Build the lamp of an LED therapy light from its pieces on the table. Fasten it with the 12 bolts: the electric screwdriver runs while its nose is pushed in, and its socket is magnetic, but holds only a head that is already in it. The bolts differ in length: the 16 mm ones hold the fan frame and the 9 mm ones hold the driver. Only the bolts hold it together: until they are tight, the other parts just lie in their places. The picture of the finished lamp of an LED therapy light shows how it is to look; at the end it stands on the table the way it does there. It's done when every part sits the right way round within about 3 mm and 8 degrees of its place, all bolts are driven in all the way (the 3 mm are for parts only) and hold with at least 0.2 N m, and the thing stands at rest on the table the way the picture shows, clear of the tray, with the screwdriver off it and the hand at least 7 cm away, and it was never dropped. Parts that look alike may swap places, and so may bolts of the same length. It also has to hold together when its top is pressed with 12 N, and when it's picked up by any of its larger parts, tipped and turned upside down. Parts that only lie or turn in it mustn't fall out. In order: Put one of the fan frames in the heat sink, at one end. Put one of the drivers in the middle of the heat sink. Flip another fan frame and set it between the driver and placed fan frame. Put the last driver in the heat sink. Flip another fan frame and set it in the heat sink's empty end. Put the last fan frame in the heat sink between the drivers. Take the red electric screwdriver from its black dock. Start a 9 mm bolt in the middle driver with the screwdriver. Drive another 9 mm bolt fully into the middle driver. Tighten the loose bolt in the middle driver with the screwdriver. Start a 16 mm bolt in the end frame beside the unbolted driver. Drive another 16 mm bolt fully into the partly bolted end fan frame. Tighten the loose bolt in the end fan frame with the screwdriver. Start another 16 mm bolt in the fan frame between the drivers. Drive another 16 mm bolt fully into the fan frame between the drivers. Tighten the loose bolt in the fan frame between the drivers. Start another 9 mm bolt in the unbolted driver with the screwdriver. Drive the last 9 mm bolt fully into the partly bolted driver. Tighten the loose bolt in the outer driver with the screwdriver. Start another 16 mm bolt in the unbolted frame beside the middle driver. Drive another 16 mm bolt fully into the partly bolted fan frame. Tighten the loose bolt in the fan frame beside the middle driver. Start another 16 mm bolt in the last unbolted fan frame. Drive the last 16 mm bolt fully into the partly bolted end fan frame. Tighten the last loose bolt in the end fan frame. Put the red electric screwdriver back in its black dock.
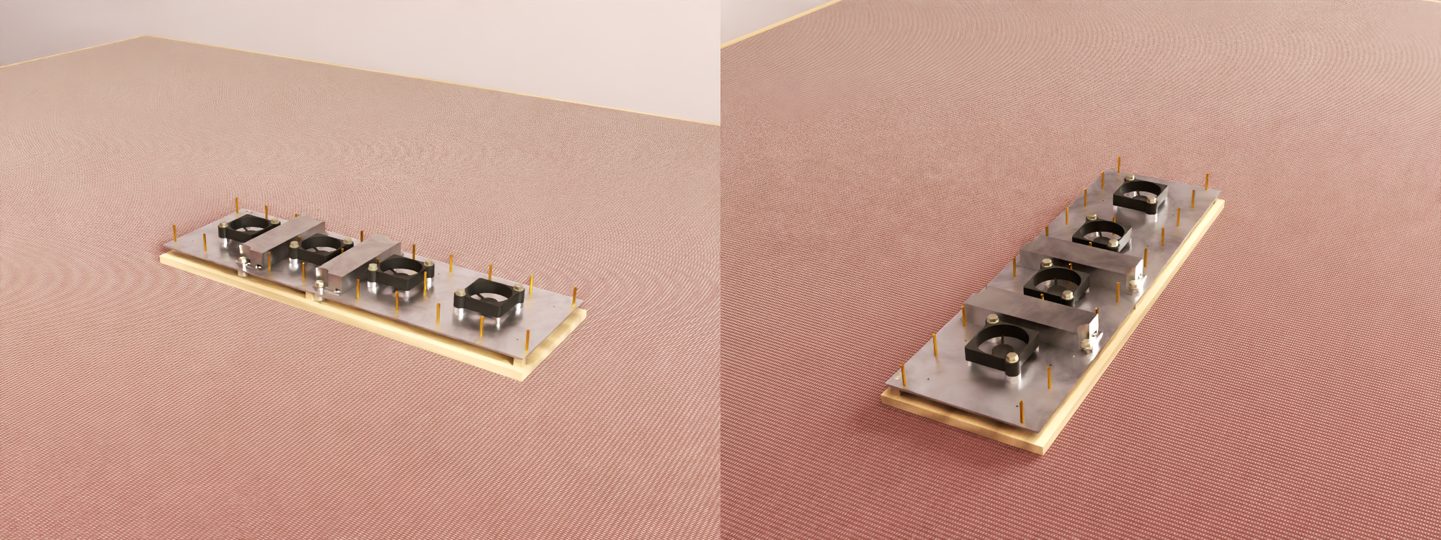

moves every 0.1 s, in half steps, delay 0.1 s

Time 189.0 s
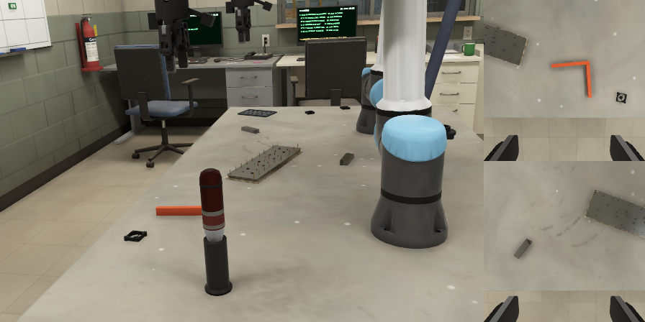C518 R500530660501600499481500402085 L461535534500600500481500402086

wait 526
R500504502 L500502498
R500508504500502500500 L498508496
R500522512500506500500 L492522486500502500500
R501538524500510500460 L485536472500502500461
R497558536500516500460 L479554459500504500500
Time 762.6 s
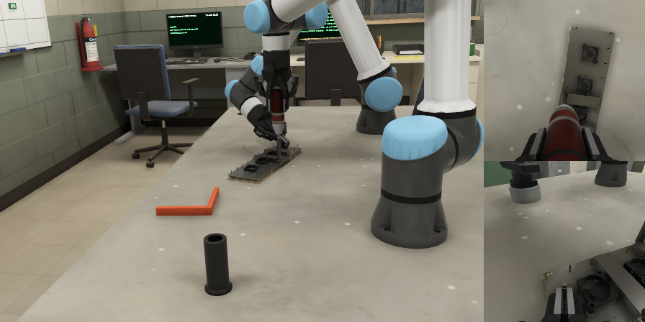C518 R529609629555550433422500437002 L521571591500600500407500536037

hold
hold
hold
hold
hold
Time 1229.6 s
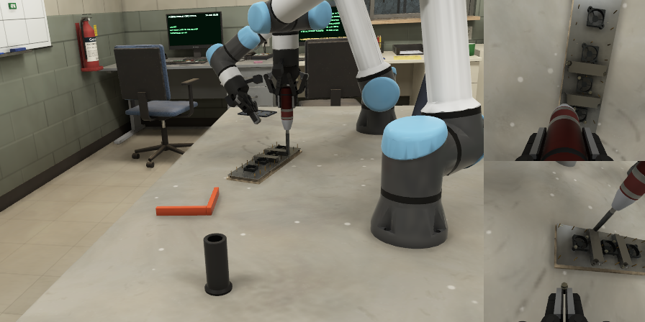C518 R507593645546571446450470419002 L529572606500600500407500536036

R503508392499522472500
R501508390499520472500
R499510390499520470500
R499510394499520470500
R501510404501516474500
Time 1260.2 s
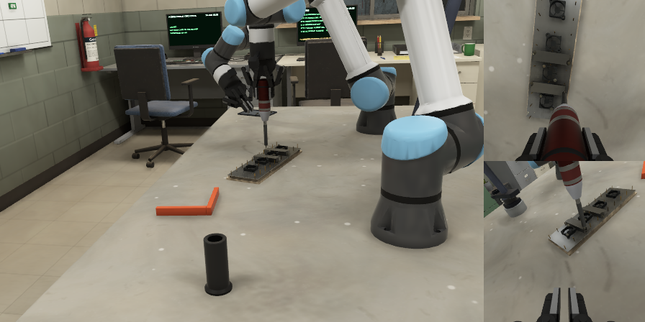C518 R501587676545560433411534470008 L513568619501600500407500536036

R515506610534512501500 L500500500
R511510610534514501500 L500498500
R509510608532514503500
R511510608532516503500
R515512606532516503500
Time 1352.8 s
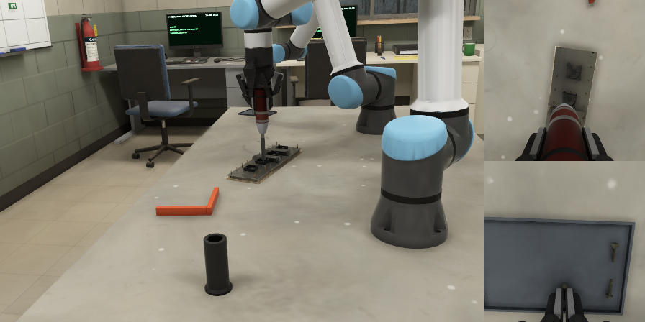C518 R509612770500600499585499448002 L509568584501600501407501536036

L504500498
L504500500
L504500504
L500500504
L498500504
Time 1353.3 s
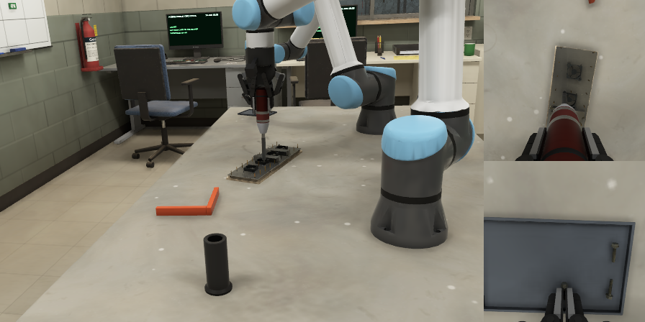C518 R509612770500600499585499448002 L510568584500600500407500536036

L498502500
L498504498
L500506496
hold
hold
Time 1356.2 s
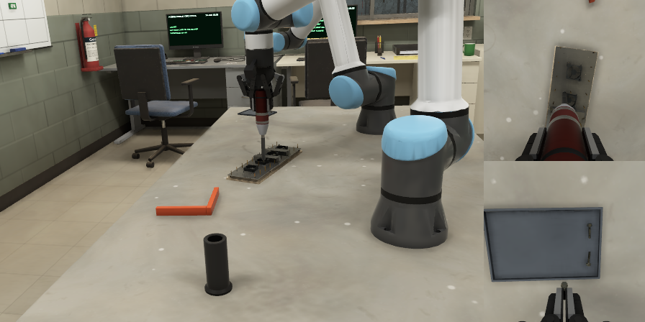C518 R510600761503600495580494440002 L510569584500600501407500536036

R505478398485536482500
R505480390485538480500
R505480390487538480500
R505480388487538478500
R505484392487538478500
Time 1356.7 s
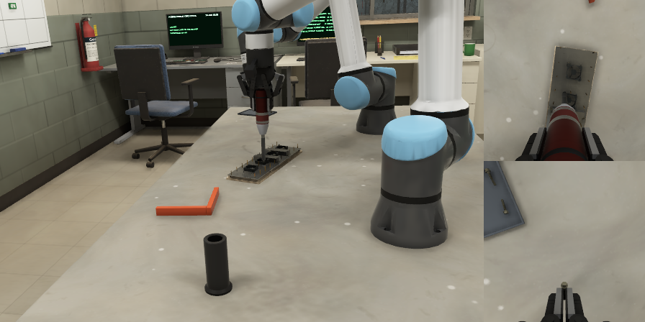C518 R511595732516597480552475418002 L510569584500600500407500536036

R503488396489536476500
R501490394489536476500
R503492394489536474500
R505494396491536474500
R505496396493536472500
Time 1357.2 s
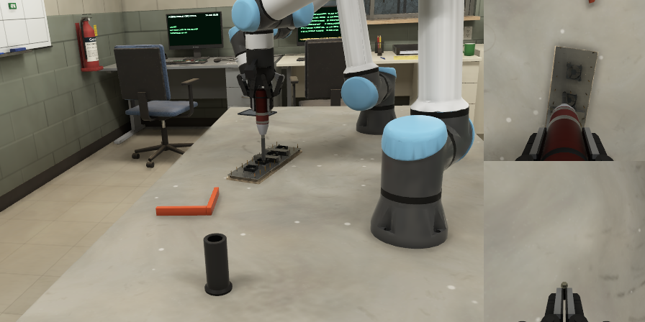C518 R512592703528590466515461409002 L510569584500600500407500536036

R503496394493534470500
R503498390493534470500
R505500392495534470500
R509500392495534468500
R511500392495532468500
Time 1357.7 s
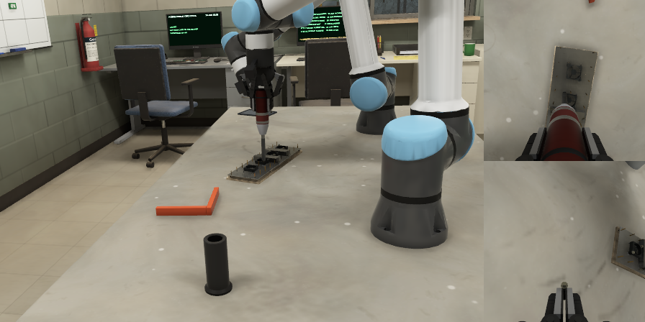C518 R514591674539579453475460412002 L510569584500600500407500536036

R507504394497530468500
R505508392499530466500
R505510390499528464500
R507510390499528464500
R507512390499528464500
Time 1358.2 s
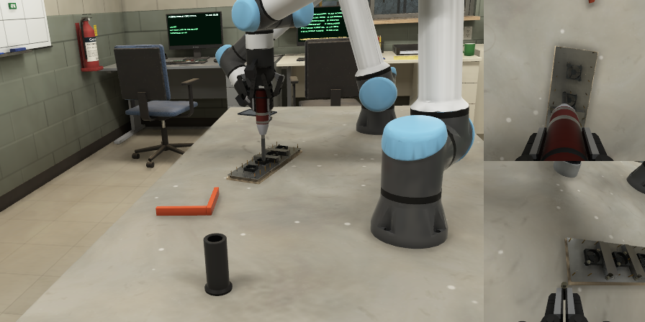C518 R516593648548567443445472421002 L510569584500600500407500536036

R507516388501526464500
R503518396501522464500
R501518404501520466500
R498518428501516476500
R498518448502512484500
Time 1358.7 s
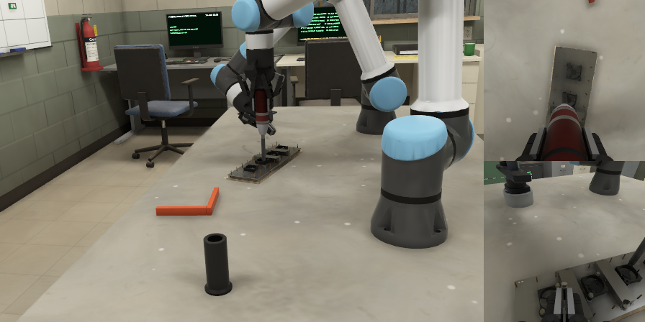C518 R517597619555552435424497434002 L510569584500600500407500536036

R497522472500508492500
R496528490498504496500
R498528500
R498524500
R498516500
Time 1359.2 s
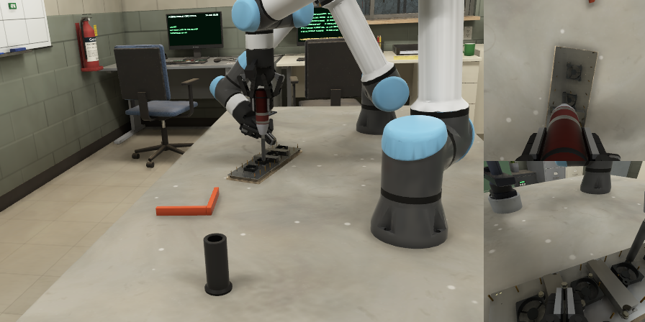C518 R517603616555549433422501437002 L510569584500600501407500536036

R500510500
R500506500
R500504500
R500504500
R500504500
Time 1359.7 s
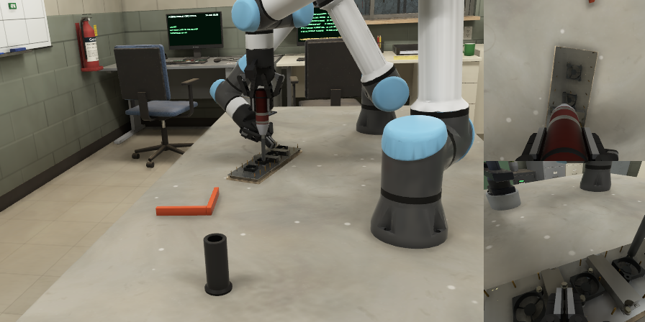C518 R517605615555549432422500437002 L510569584500600500407500536036

R500504500
hold
R502504500
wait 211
L500498500
L500490500
L500478498
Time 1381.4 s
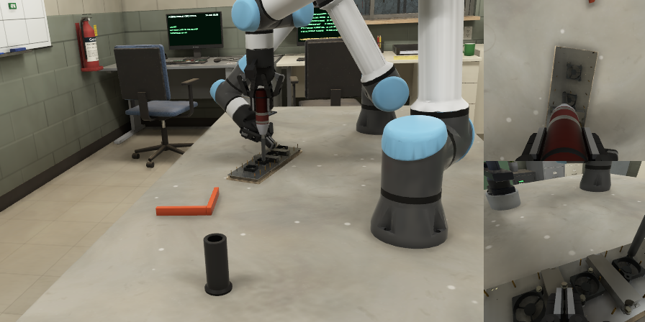C518 R517605615555549432422500437002 L510569584500600500407500536036

L500460498
L496452502
L492456508
L489458522
L487462538
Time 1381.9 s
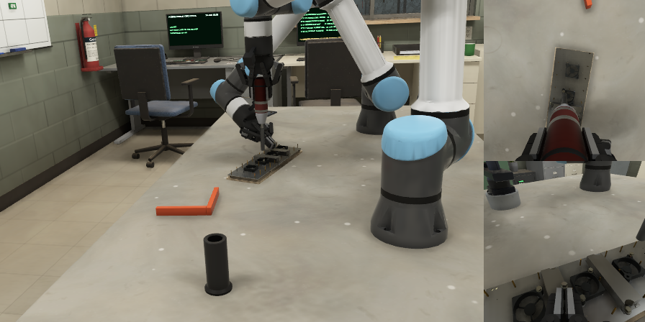C518 R517605615555549432422500437002 L509559585500600500407500536036

L481462551
L474456557
R502500500 L470454563
R502494500 L470454563
R502482498 L476460557
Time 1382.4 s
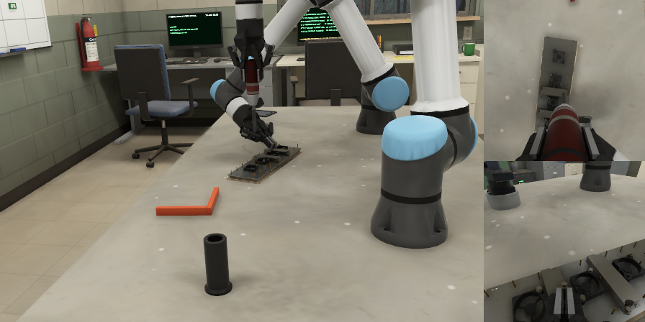C518 R517605615555549432422500437002 L502548600500600500407500536036

R498472500 L481466547
R494468500 L485474534
R490472500496500498500 L489482522
R480478499490502492500 L494488512
R470482497486504488500 L498494504
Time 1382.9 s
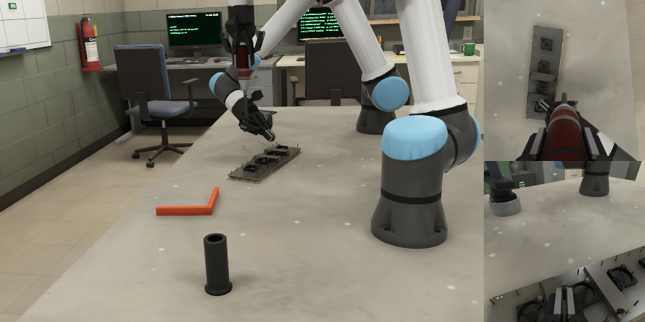C518 R515598615555548431422500437002 L498541610501600500407500536036

R460482493480506487500 L498496502
R452478493477506483500
R450478493475506481500 L500498500
R452480491475506483500
R458484491480504485500
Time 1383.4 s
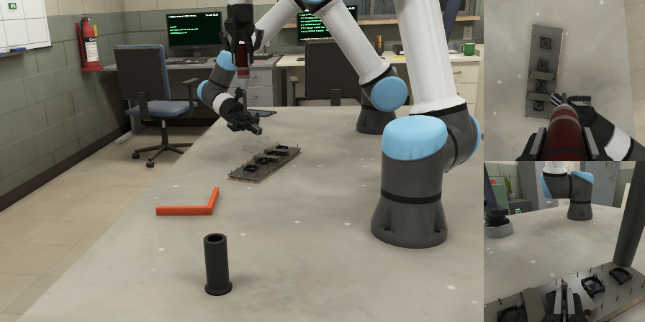C518 R504592614556526422419500442002 L498540610500600500407500536036

R464486493482504487500
R472490495486504488500
R482496499490502492500
R490498498
R496500498496500498500
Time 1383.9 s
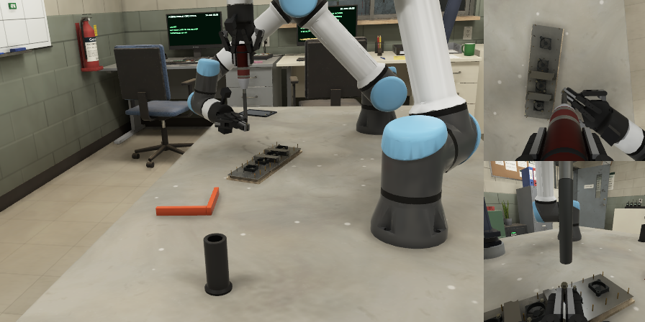C518 R496590612556511418417501444002 L498540610500600500407500536036

hold
hold
hold
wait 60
L500508498
L498516498
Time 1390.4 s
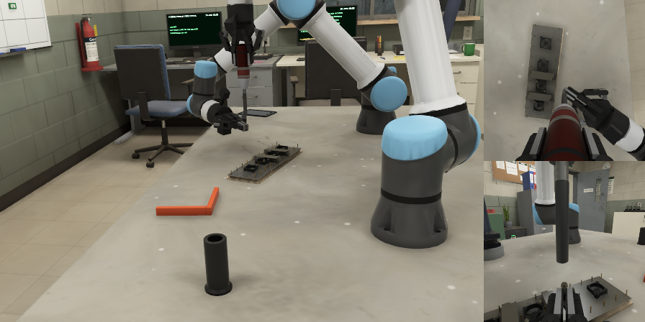C518 R496590612556510418417500444002 L498540610501600500407500536036

L498520498
L500516498
L500512500
L500506500
L500504500
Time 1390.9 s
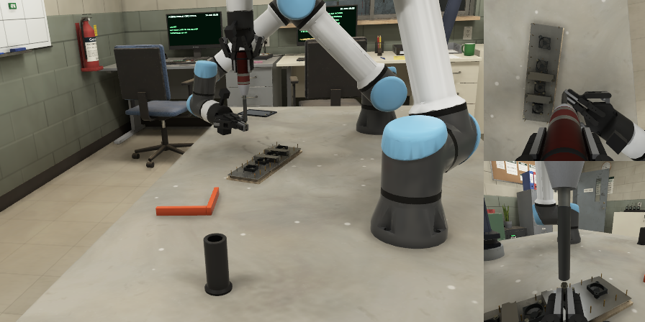C518 R496590612556510418417500444002 L497545610501600500407500536036

L500502498
L500502500
L500502500
L500506500
L500508500
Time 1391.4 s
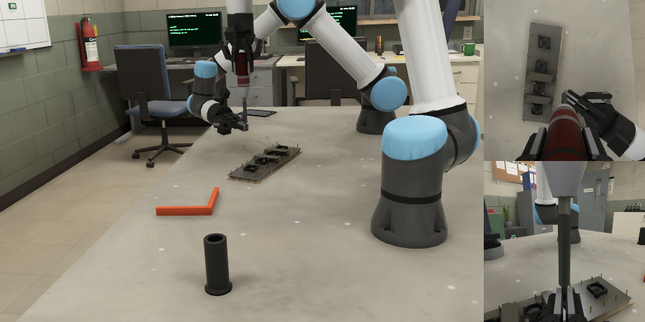C518 R496590612556510418417500444002 L497546610501600500407500536036

L500510500
R500496500 L500510500
hold
L500508500
hold
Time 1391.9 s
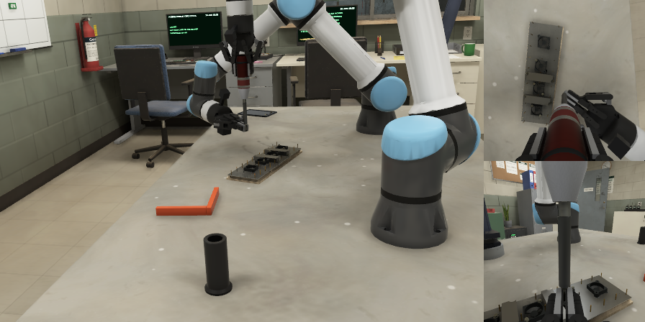C518 R496590612556511418417500444002 L497548610501600500407501536036

hold
L502500500
L500498500
L500496500
L500498500
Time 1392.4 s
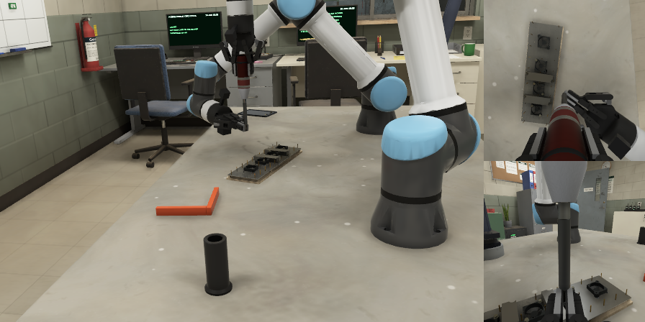C518 R496590612556510418417500444002 L498547610500600500407500536036

hold
hold
L500498500
hold
hold
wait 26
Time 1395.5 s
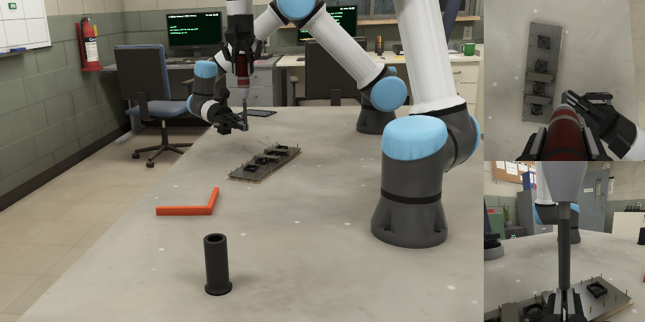C518 R496589612556510418417500444002 L497547610500600500407500536036

hold
hold
hold
hold
R500500500500500500506
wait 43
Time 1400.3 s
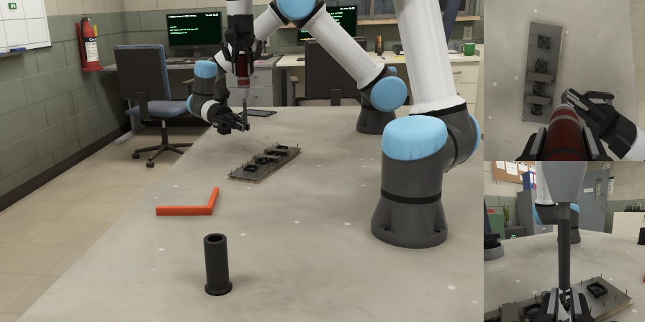C518 R496589612556510418417500444012 L497547610501600500407500536036

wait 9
R498500502 L500496498
R496500506 L500494498
R490500514 L500490498
R485498524 L500486498
R485498532500500502500 L504492492
R487498536500500506500 L509508482
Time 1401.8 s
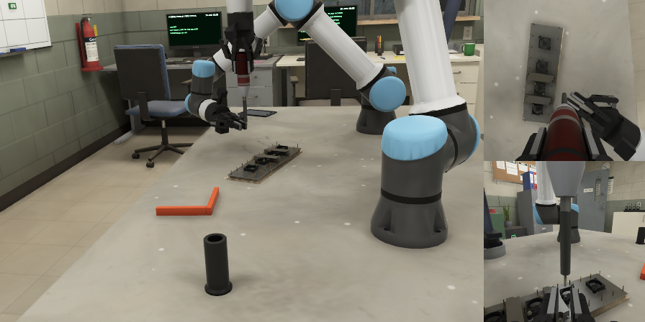C518 R493589616556510418417500444012 L498545609500600500407500536036

R497496548500498514500 L519528469
R508494562501496524500 L529540459
R516494578501494536500 L533548453
R521494593501490542500 L533546451
R523494599501488544500 L525538459
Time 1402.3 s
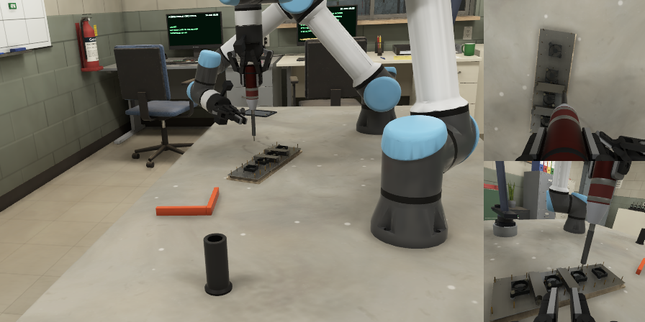C518 R495588633555522419421482441012 L504556599501600501407500536036

R523494603501486544500 L517526473
R523494601503484544500 L508520486
R519494601503482544500 L502518494
R519498599503480544500 L500514498
R525504601505480542500 L500510500
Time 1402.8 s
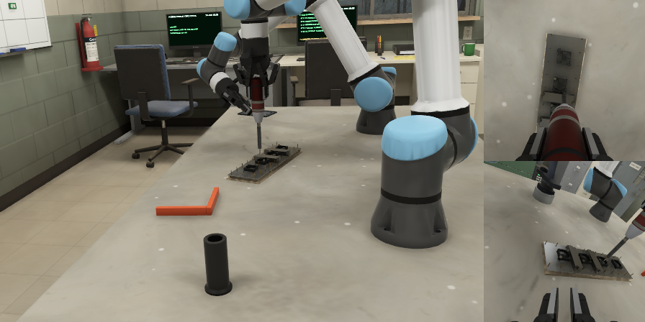C518 R500587661551544426443454432012 L507563594501600500407500536036

R527504603505478540500 L500504500
R527502605505476540500 L500502500
R525504603507474540500
R525506603507472538500
R523508603507470536500
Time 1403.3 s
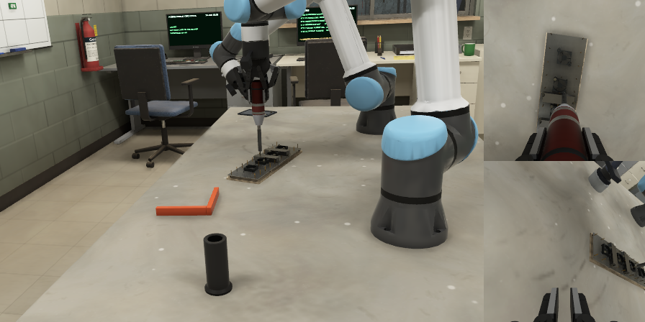C518 R508588692544567439482440422012 L507564594501600500407500536036

R521512601507470536500
R519512601509470534500
R521510603511468534500
R521510603511466534500
R523516601511464532500
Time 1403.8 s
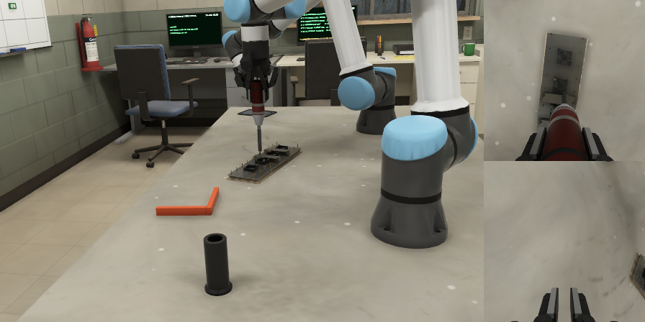C518 R513591717535581454520445419012 L507564594501600500407500536036

R523520599513464528500
R523522603513464528500
R523526605515464526500
R521528603515462526500
R519526601515462524500
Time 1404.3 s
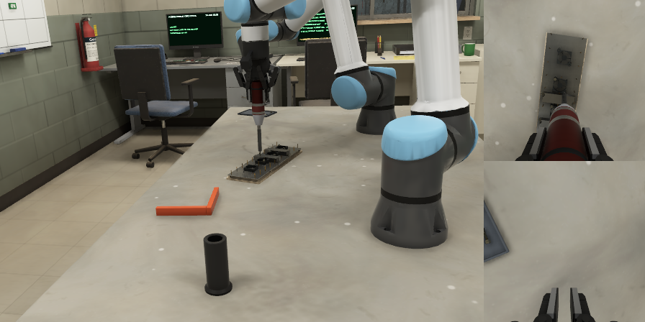C518 R520598748523594474561465429012 L507564594501600501407500536036

R519526599517462522500
R515524590517466518500
R514522578514470514500
R512518562512476512500
R509514544510484510500
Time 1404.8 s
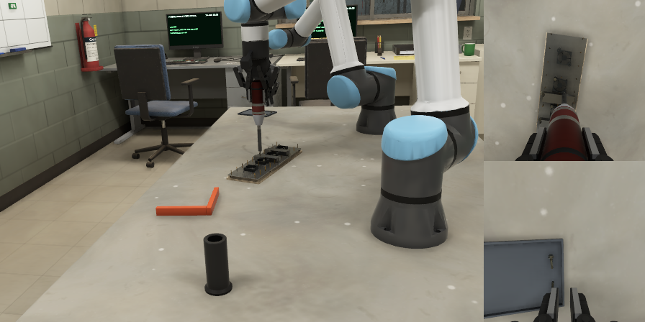C518 R524603769514598489583482446012 L507564594501600500407500536036

R505510528506490506500
R502506514504494502500
R502502506
hold
hold
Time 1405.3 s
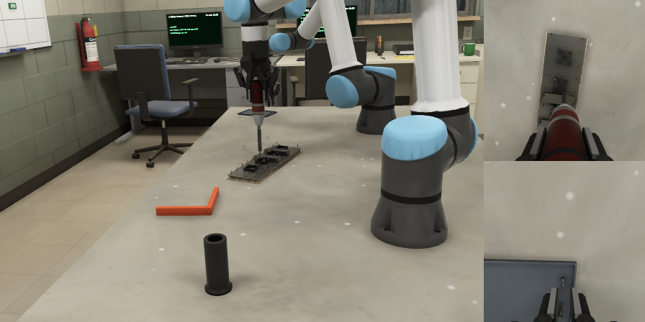C518 R525605775511599494586487451012 L507564594501600500407500536036

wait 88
R500502500
R502504500 L500500500
R502510500 L500502502
R502520500 L500502502
R500526500 L500502500
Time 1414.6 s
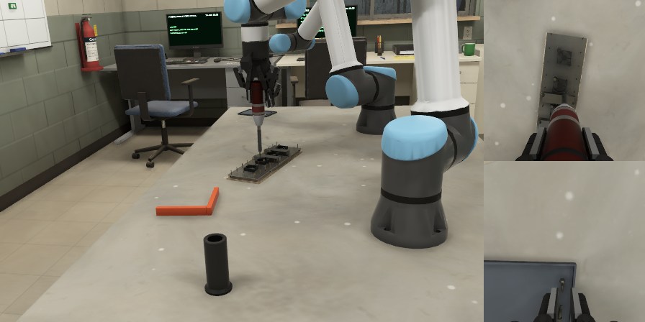C518 R525606775511599494586487451012 L507565594500600500407500536036

R500524500 L500502500
R500518500 L500502500
R500512500 L500502500
R500506500 L500502500
hold
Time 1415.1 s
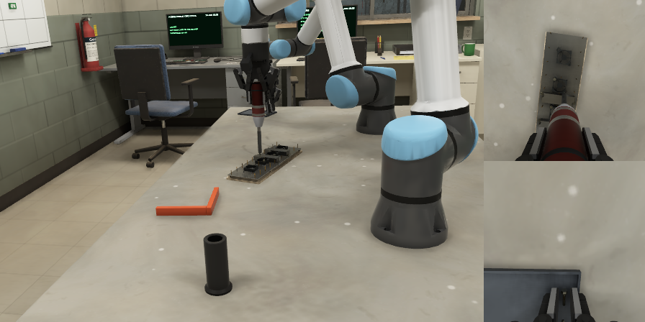C518 R525612775511599494586487451012 L507566594501600500407500536036

R500502500
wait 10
R500502500500500500496
hold
L496498498
L496500498
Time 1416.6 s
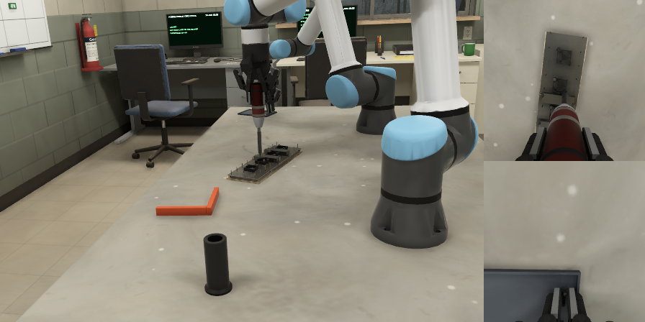C518 R525612775512599494586487451007 L507566594501600500407500536036

R500502500500500500497 L498504500
L500506500
R500500500 L500504500
R500498500 L500502500
R500496500 L500502500
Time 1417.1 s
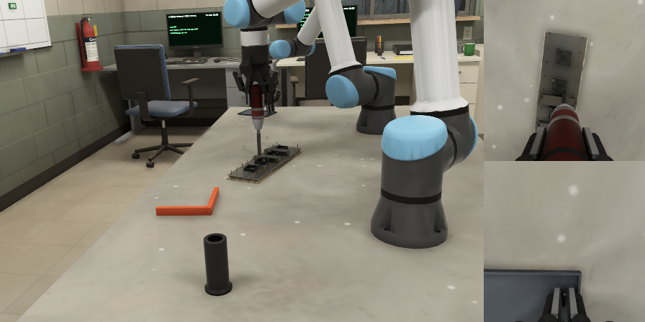C518 R525612775512599494586487452006 L507568594501600500407500536036

R498496502500504500500 L498502500
R494498504500508500500
R494500504500510500500 L498500498
R494500504500508500500 L500500496
R496502502 L502500496
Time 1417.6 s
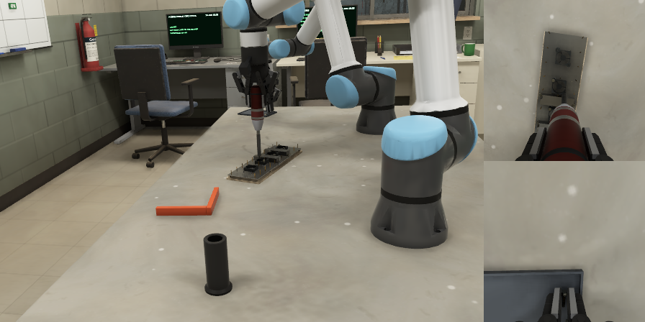C518 R524611775511599493584487447006 L506568594501600501407501536036

L504500498
R500502500 L504500502
R500502500 L502500504
L500500504
R500502500 L498500504
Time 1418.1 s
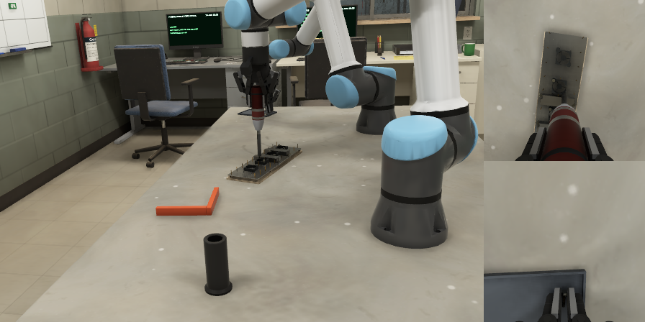C518 R524612776511599493583487446006 L507568594500600500407500536036

L498502500
R500500500500502500506 L500506498
hold
L500504498
hold
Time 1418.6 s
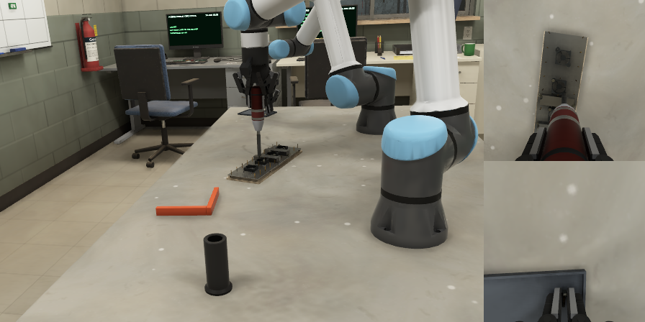C518 R524612776511599493583487445006 L507569594500600500407500536036

hold
hold
hold
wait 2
R500498500
R500496500
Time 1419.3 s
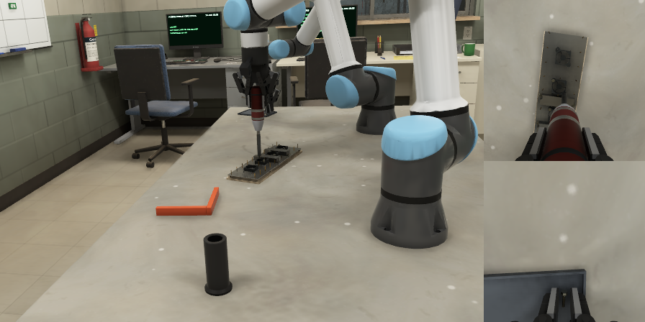C518 R524612776511599493583487445012 L507569594500600501407500536036

R500490500
R500482500500500502497
R500480498502500504500
R498484496504500506500
R496488494504500510500
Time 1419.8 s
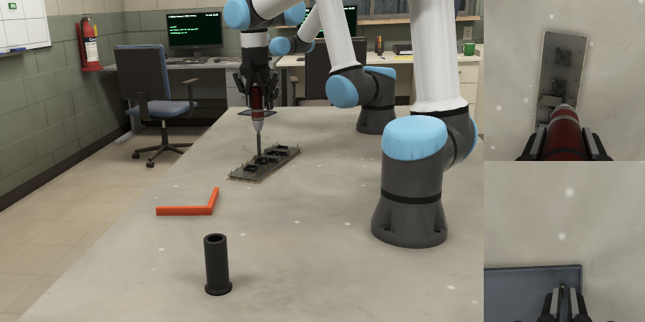C518 R524608775509599495583490445008 L507569594500600501407500536036

R496488492504500512500
R498488492504500510500
R498490494504500508500
R498494496
R500498498502500502500
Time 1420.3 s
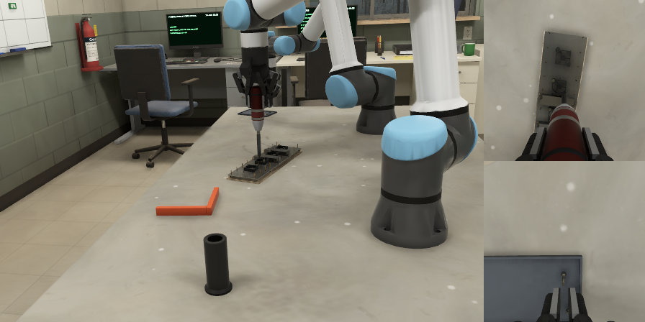C518 R523605773501600498583498445008 L507569594500600501407500536036

R500500500
hold
hold
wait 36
R500502500
R500506500
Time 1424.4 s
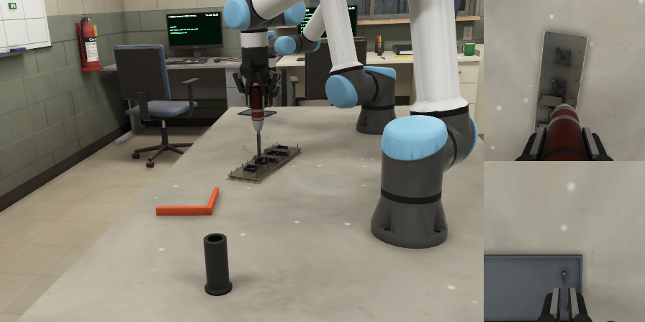C518 R523605773500600499583499445008 L507569594500600501407500536036

R500514500500502500500
R500522500500504500500
R498526500500506500500
R498522500
R500516500500502502500
